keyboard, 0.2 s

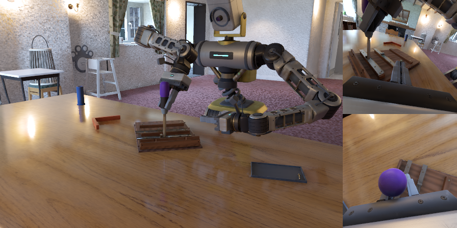R -25 240 1016, -40 85 -36, -66 0 75, 29. L 123 302 1056, -79 9 60, 60 0 80, 2. Base. Camera 1151, 0 26 97, 100 0 0

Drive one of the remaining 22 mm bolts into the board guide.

R> x29 L> x2
